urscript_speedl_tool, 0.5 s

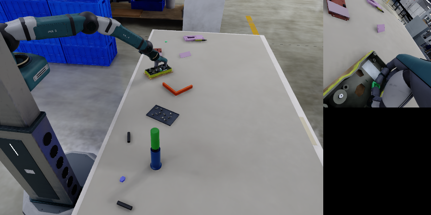R -3 774 1237, 0 100 -4, 81 2 58, 4, tips 17 33 106, 18 59 108, 6 44 66. Base. Camera 1551, 0 66 75, 100 0 0

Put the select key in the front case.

speedl(in_tool([0.000, 0.000, 0.008, 0.01, -0.01, 0.01]), a=5)
rq_move(253)
set_thumb([0.000, 0.000, 0.000])
set_index([0.000, 0.000, 0.000])
set_middle([0.000, 0.000, 0.000])
set_base([0.000, 0.000, 0.000])
